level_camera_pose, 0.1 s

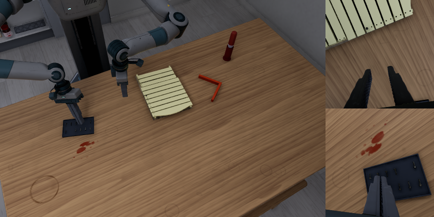R -368 1083 670, 26 89 -37, -91 35 20, 2. L -164 1016 801, 0 100 0, 13 0 -99, 36. Base. Camera 1133, 2 82 57, 100 -2 0
R408771418526589463409535520002 L459754450500600500513500401036 B500500500

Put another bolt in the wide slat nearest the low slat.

R417769425541587474425548545001
